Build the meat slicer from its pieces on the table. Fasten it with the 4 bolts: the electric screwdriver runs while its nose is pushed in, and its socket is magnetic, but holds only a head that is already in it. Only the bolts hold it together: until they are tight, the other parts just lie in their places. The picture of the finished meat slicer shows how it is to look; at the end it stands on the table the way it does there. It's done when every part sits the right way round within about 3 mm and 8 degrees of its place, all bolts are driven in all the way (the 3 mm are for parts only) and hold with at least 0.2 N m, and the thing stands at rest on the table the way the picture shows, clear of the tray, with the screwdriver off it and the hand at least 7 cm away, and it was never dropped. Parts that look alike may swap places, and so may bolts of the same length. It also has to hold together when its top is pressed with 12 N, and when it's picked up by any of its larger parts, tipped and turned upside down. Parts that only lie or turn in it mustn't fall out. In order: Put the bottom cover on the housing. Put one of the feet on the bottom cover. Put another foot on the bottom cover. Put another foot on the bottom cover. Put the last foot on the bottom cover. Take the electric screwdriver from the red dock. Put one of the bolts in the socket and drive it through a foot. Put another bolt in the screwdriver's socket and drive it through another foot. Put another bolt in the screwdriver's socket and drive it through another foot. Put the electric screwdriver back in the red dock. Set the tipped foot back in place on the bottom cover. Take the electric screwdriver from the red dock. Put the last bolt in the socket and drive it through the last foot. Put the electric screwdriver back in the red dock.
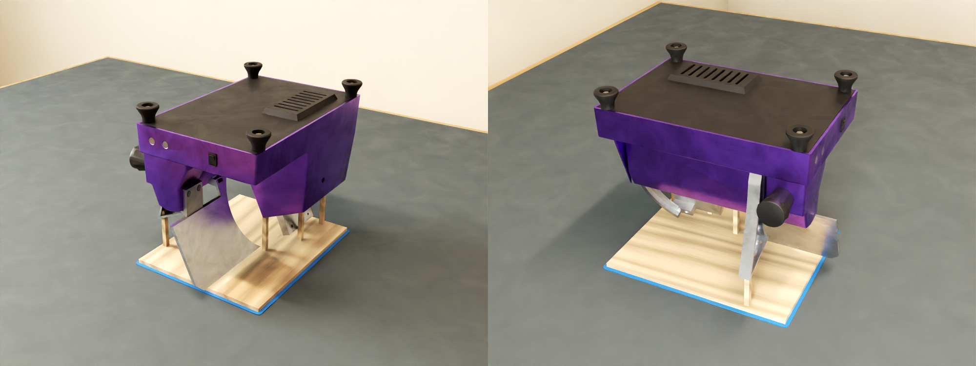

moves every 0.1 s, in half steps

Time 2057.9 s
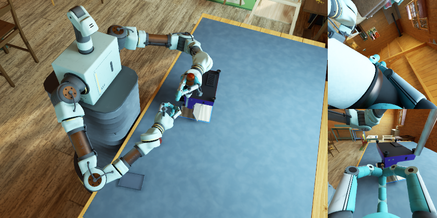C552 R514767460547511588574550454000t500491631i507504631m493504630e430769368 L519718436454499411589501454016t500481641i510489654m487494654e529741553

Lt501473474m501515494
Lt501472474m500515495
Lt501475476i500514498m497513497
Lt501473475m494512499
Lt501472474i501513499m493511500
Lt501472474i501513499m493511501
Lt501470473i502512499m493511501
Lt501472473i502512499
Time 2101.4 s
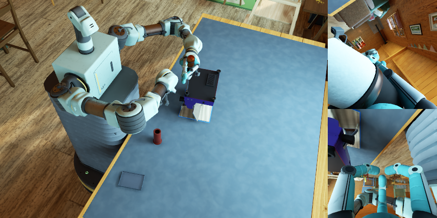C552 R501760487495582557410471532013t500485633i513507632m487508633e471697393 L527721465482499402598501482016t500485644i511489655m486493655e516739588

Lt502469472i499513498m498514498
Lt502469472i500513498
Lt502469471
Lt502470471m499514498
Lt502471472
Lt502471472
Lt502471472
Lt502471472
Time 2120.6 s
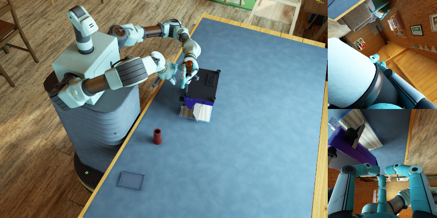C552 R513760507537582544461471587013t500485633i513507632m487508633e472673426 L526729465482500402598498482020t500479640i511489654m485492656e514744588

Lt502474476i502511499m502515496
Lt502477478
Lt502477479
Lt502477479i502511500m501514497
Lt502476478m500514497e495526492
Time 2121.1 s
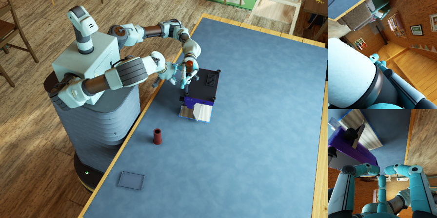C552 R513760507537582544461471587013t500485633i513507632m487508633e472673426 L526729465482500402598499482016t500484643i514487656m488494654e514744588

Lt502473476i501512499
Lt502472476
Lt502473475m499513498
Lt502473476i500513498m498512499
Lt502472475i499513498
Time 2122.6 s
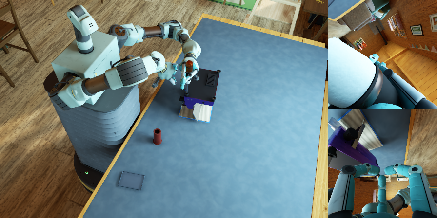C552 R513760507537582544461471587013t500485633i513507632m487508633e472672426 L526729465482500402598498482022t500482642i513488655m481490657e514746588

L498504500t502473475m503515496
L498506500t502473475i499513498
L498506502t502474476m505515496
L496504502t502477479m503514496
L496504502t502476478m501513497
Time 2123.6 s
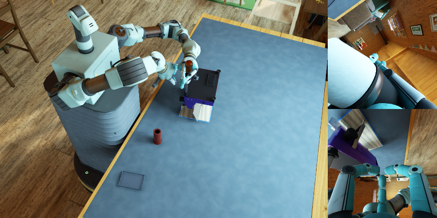C552 R513760507537582544461471587013t500485633i513507632m487508633e472672426 L526730466482500402598498482018t500483642i514487656m486493655e513746588

L495504494t502471474i499513498
L497504492t502471474m500512498
Lt502471474i499513498
L499502494t502472474m500512498
L500502496t502471473
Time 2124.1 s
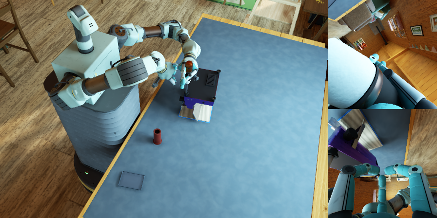C552 R513760507537582544461471587013t500485633i513507632m487508633e472672426 L526730465482500402598499482018t500483642i512488655m486492655e514746588

L500504498t502471473
L498504498t502473474m500512498
L496504500t502475476
Lt502476476
Lt502475477
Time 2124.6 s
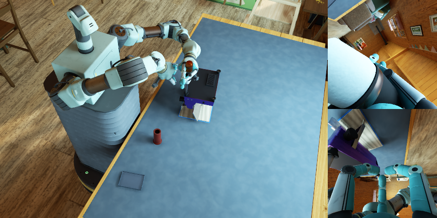C552 R513760507537582544461471587013t500485633i513507632m487508633e472672426 L526730466482500402598499482021t500478639i512488655m485492655e513746588

Lt502475476m500512498
Lt502474476
L496504496t502471474
Lt502472474
Lt502470473i501512499
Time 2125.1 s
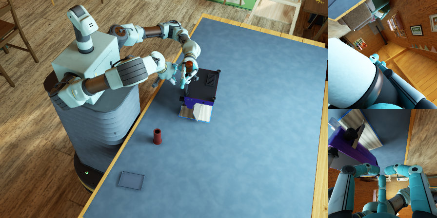C552 R513760507537582544461471587013t500485633i513507632m487508633e472672426 L526730466482500402598499482017t500484643i512488655m485492655e513746588

Lt502470473
Lt502471473
Lt502473474
L496504498t502472474m499512498
Lt502471472
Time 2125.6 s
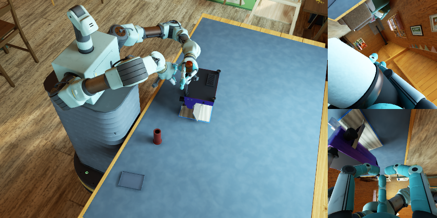C552 R513760507537582544461471587013t500485633i513507632m487508633e472672426 L526730466482500402598499482021t500481641i515487656m485492655e513746588

Lt502472474
Lt502472473
Lt502473474
Lt502471472i498514498
Lt502474474
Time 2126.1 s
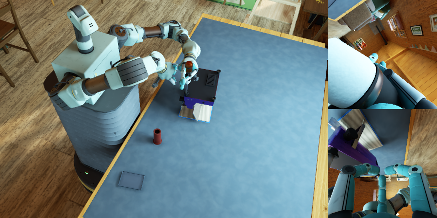C552 R513760507537582544461471587013t500485633i513507632m487508633e472672426 L526730466482500402598499482024t500477638i514487656m485492655e513746588

Lt502475475
Lt502475476i497514497
Lt502476476
Lt502475476
Lt502472474
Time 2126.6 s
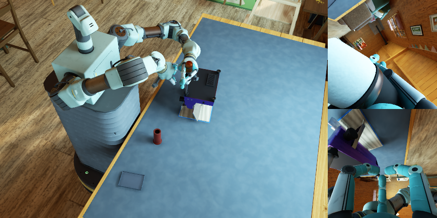C552 R513760507537582544461471587013t500485633i513507632m487508633e472672426 L526731466482500402598499482020t500479640i511489655m485492655e513746588

Lt502474475i500512498
Lt502474475
Lt502473474i501512499
Lt502475476i502511499
Lt502476477i502511499
Lt502476477
Lt502476478i501512499
Lt502475477m499512499
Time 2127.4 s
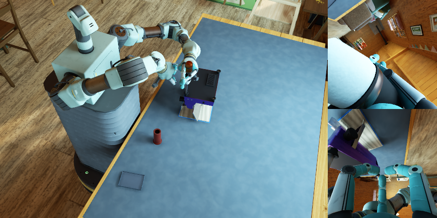C552 R513760507537582544461471587013t500485633i513507632m487508633e472672426 L526731466482500402598499482019t500481641i512488655m485492655e513746588

L498504496t502474476i501512499
Lt502471475i501512499
Lt502472475m504515497
Lt502472474
L496504496t502472474m506517496
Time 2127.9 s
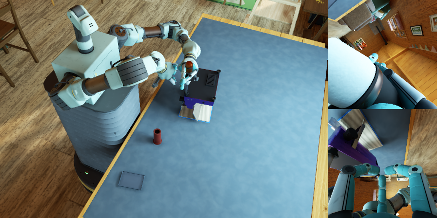C552 R513760507537582544461471587013t500485633i513507632m487508633e472672426 L526731466482500402598499482025t500480641i514487656m480489657e513746588

Lt502474476m507517496
Lt502474475m508518495
Lt502474475i498513498m508518495
Lt502472474m508519494
L496504496t502476477m503516496
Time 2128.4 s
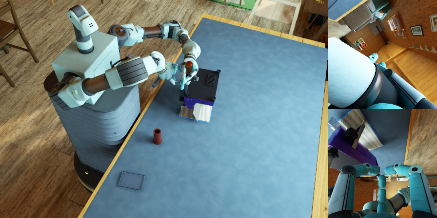C552 R513760507537582544461471587013t500485633i513507632m487508633e472672426 L526731466482500402598499482024t500478639i514487656m484490656e513746588

Lt502476477i497514498m508519494
Lt502474476i497514497m503516495
Lt502476478i498513498m508519493
Lt502476477i499513498m505518494
Lt502473475i499513498m499514496
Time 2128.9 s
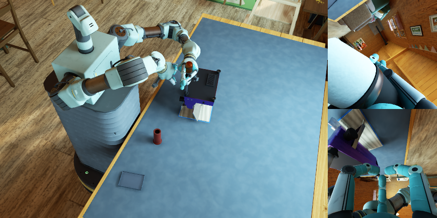C552 R513760507537582544461471587013t500485633i513507632m487508633e472672426 L526731466482500402598499482015t500481641i513488655m491495653e513747588

L496504498t502473475
Lt502476477
Lt502475477m496511499
Lt502476478m495511499
Lt502475477m495511499
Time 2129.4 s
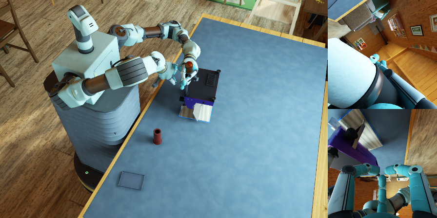C552 R513760507537582544461471587013t500485633i513507632m487508633e472672426 L526731466482500402598499482014t500483642i512488655m490495653e513747588

Lt502472475i500512498m496511499
Lt502472475m495511500
Lt502472474i501512498m495510500
Lt502473475m497511499
Lt502473475i501512498m498512499
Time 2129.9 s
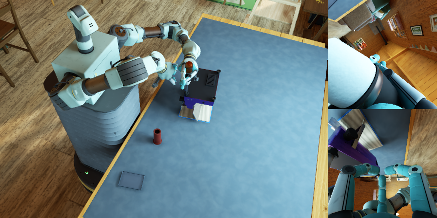C552 R513760507537582544461471587013t500485633i513507632m487508633e472672426 L526731466482500402598499482018t500479640i510489654m486493654e513747588

Lt502475476i500512498m498512499
Lt502475477i501512499m497511499
Lt502474476m497512499
Lt502474476i502511499m498512498
Lt502474476i502511499m499512498e497524494
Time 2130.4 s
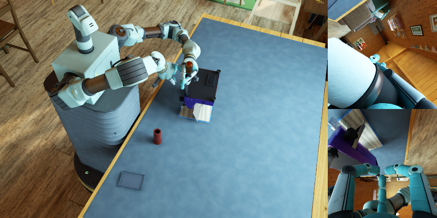C552 R513760507537582544461471587013t500485633i513507632m487508633e472672426 L526731466482500402598499482021t500481641i510489654m481490657e513747588

Lt502472474i503511500m502514497
Lt502472474i504510500
L496504496t502474475
Lt502475477i501512499m500512498
Lt502476478m500512498
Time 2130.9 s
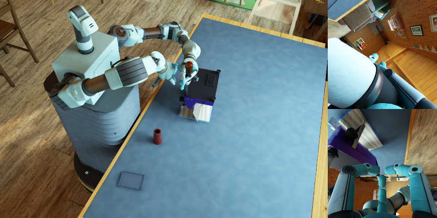C552 R513760507537582544461471587013t500485633i513507632m487508633e472673426 L526731466482500402598499482023t500478639i514487656m484492655e513748588

Lt502476477i500512499
Lt502471474m501512498
Lt502471474i497514498
Lt502474476i496515497
Lt502475476
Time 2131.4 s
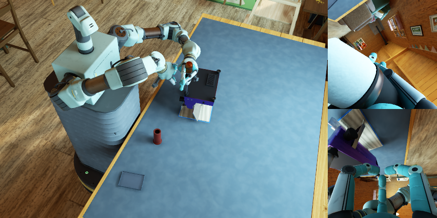C552 R513760507537582544461471587013t500485633i513507632m487508633e472673426 L526731466482500402598499482023t500480640i516486656m484492656e513748588

Lt502474476m501513498
Lt502472474i499513498
Lt502473475
Lt502474476m501513498
Lt502474475m503514497
Lt502472474i501512499m504515496
Lt502473475m505516496
Lt502476477
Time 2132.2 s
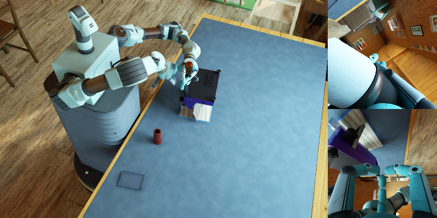C552 R513760507537582544461471587013t500485633i513507632m487508633e472673426 L526731466482500402598499482019t500483642i514487656m486492655e513748588

Lt502473475
Lt502472474i499513498
Lt502475476m500513498
Lt502474476i499513498
Lt502476478
Lt502475476
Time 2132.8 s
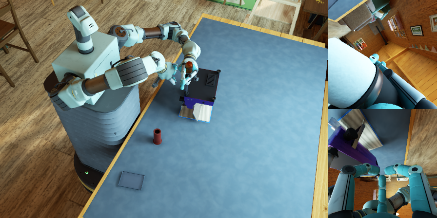C552 R513760507537582544461471587013t500485633i513507632m487508633e472673426 L526731466482500402598499482018t500484643i512488655m485492656e513748588

Lt502471474
Lt502472474
Lt502474475
Lt502476477
Lt502477478
Lt502477478
Lt502477478
Lt502477479i501512499
Lt502477479
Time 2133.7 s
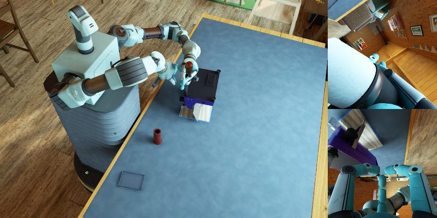C552 R513760507537582544461471587013t500485633i513507632m487508633e472673426 L526731466482500402598499482021t500479640i513488655m485492656e513748588

Lt502476478
Lt502473476m501514497
Lt502473476i500513498
Lt502474476m501514497
Lt502475477i499513498
Lt502475477
Lt502475477
Lt502475477m499513498
Lt502475477
Lt502475477m498513498
Lt502475477m498513498
Lt502475477
Lt502475477
Lt502476478
Lt502476478
Lt502475477
Lt502475478m498512499
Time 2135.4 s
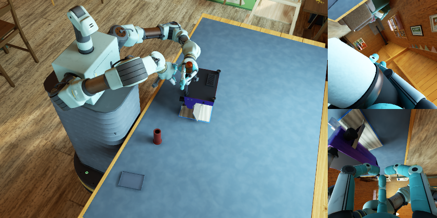C552 R513760507537582544461471587013t500485633i513507632m487508633e472673426 L526731466482500402598499482021t500479639i513488655m485492655e513748588

Lt502477479
Lt502475478
Lt502473476
Lt502473476m504516497
Lt502472476m505516496
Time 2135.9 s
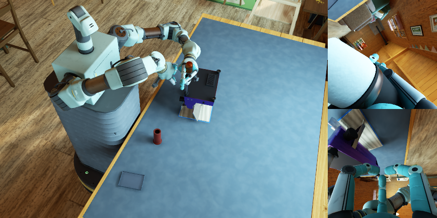C552 R513760507537582544461471587013t500485633i513507632m487508633e472673426 L526731466482500402598499482024t500481641i513488655m480489657e513748588

Lt502474476
Lt502473475m504516496
Lt502472475
Lt502474476
Lt502475476
Lt502473475
Lt502474476
Lt502476478
Lt502474476
Lt502473476
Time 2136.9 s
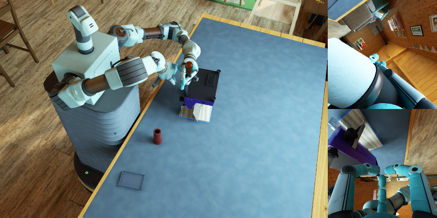C552 R513760507537582544461471587013t500485633i513507632m487508633e472673426 L526731466482500402598499482018t500483642i513488655m486493655e513748588

Lt502472475m499512498
Lt502471475
Lt502469472
Lt502469473
Lt502471473
Lt502474476m498512499
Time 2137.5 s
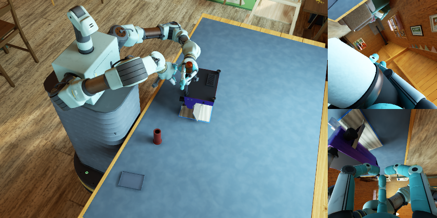C552 R513760507537582544461471587013t500485633i513507632m487508633e472673426 L526731466482500402598499482020t500479639i513488655m486493655e513748588

Lt502475476
Lt502474475
Lt502471473
Lt502474476
Lt502475476m503515497
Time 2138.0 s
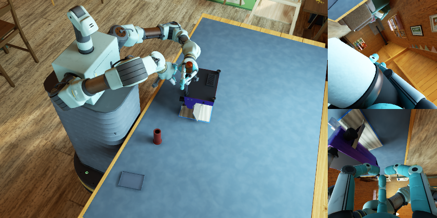C552 R513760507537582544461471587013t500485633i513507632m487508633e472673426 L526731466482500402598499482023t500480640i513488655m481490657e513748588

Lt502472474
Lt502471473m504515497
Lt502473474
Lt502473475m503515497
R496496496 L496502498t502475476
R489494493e501506488 Lt502474475m504516496
R480488484e500508472 L496498500t502471473i501512499
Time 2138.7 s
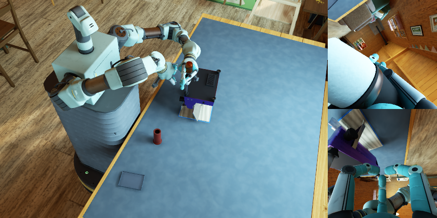C552 R512760506537582544461471587013t500485633i513507632m487508633e472672425 L526731466482500402598499482022t500479640i513488655m484491656e513748588

R467482473e496508454 L496492500t502474476
R458476456498498500500e488508437 L496484502t502475476
R448472438494498503500e481510419 L496476504t502472474i499513498
R445472419490496505500e470506408 L496462504t502471473
R443472403487494507500 L496444504t502473474
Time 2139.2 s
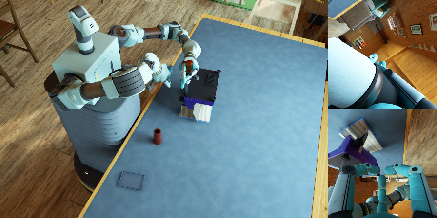C552 R505756497536583542460473588013t500485633i513507632m487508633e469674412 L526728466482498402598499482020t500480640i513487655m486493655e513748588

R444474389485494507500 L496438502t502473475i499513498m499512498
R443476381483494510500 L496436500t502475476
R443476379483494510500e426478412 L496444500t502474475m498512498
R445476380485492509500 L496456500t502471473
R447476382485492509500 L496470500t502474475
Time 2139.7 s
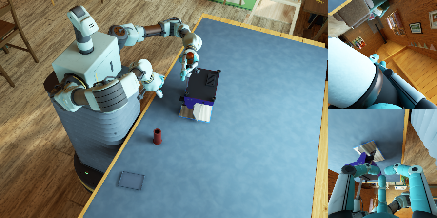C552 R495752476530589535458480588013t500485633i513507632m487508633e455669393 L526718467482498402598499482020t500479639i512488655m486493655e515741588

R449478380485492509500 L496482498t502474475i501512499m499512498
R451476378483492512500 Lt502474475
R453476378483492512500e412500432 Lt502475477
R457476377483492512500 Lt502475477
R461480375483492512500 Lt502474476m498512499
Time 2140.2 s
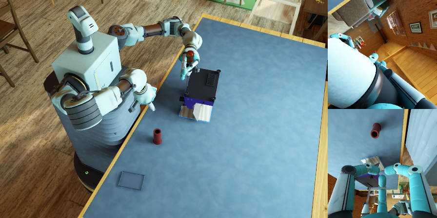C552 R485747448522594525454487588013t500485633i513507632m487508633e436669377 L526716467482498402598499482018t500484643i514487656m486493655e515740588

R463482375483492510500 Lt502471474i498513498
R465484375485492509500 Lt502470474m497512499
R465484377485492509500 L498496500504500500500t502471473
R467482376483494512500 Lt502472473i498514498m499513498
R469482374483494512500e432508476 Lt502471473m501514498
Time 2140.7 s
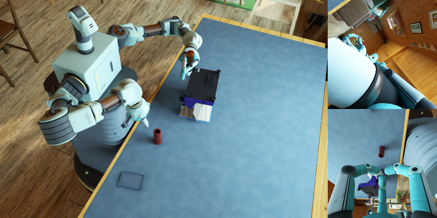C552 R478744425515597517450492586013t500485633i513507632m487508633e419672366 L526716467482499402598500482022t500481641i514487656m482491656e515740588

R469484374483492512500 Lt502473475
R469486374483492512500e444522475 Lt502475476i498513498m502514497
R465486375483492512500e449534470 Lt502473475
R465486379483492512500e457538472 Lt502471473m503515497
R470484388485494511500e466536475 Lt502470472
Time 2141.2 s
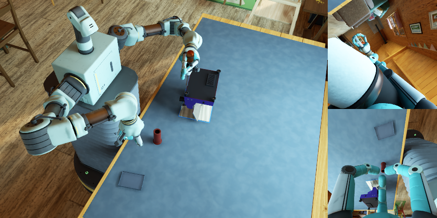C552 R472742399506600507446497584013t500485633i513507632m487508633e406678360 L526716467482499402598500482019t500484643i514487656m484492656e515740588

R474486408487494509500 Lt502470473
R482488431491496507500 Lt502472473
R486492455492498505500 Lt502472473
R492494477 Lt502470472m501514497
Lt502472473
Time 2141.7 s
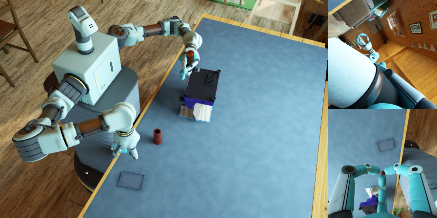C552 R467740383500600501443499582013t500485633i513507632m487508633e401681358 L526716467482499402598500482023t500478639i514487656m483491656e515740588

Lt502474475i498514497m502514497
Lt502473473
R498498500 Lt502472473
Lt502473473i499513498
Lt502475476i499513498m500513498
Lt502475476
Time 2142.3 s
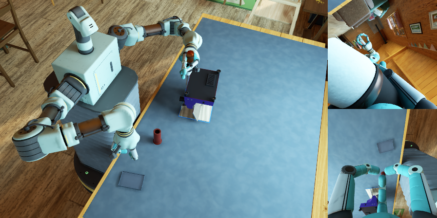C552 R467740382500600500443500582013t500485633i513507632m487508633e401681358 L526716467482499402598500482020t500478638i510489654m485492655e515740588

Lt502475476i500512498m500513498
Lt502471473
Lt502470473
Lt502471473m501514497
Lt502470472
Lt502470472 B500499500
Lt502470471i501511499 B500492500
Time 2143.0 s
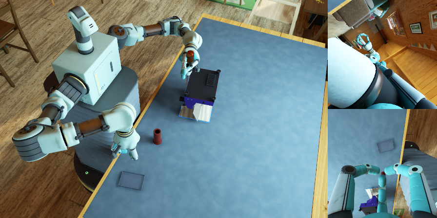C552 R467740382500600500443500582013t500485633i513507632m487508633e401681358 L526716467482499402598500482017t500480641i510490654m486493655e515740588

Lt502470471 B499479500
L493496493502500498500t502473474 B499464500
Lt502475475i502510500 B499452499
Lt502474475m498512498 B499446499
Lt502473474i502510500 B498444500
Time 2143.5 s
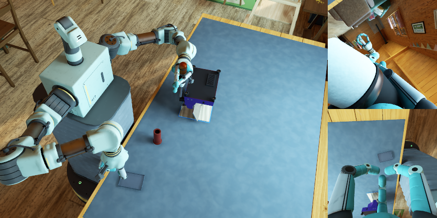C552 R459740364500600500443500582013t500485633i513507632m487508633e392681340 L517716448482499402598499482022t500478639i515486656m486493655e508739569

Lt502474475i502511499 B498448500
Lt502473474i501512499m499512498 B499456500
Lt502472473i498513498 B499469499
Lt502473474i497514498 B499483500
Lt502473474
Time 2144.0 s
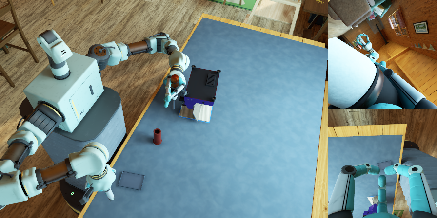C552 R449740345500600500443500582013t500485633i513507632m487508633e384680322 L508716429482499402598499482024t500479639i518484657m486493655e498740552

Lt502474475i496515497
Lt502474475i495515497
Lt502474475i495516497
Lt502475476
Lt502474475i497515497m498512499
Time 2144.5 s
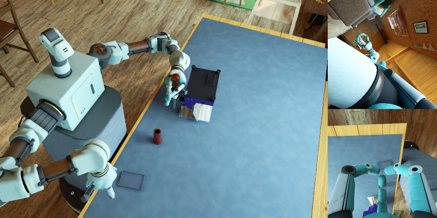C552 R450740346500600500443500582013t500485633i513507632m487508633e383681322 L509716430482499402598499482023t500478639i515486656m486493655e498740551

Lt502475476i496516496
Lt502476477i497515496m498512499
Lt502476477i496516496
Lt502476478i498514496
Lt502477478i499513496
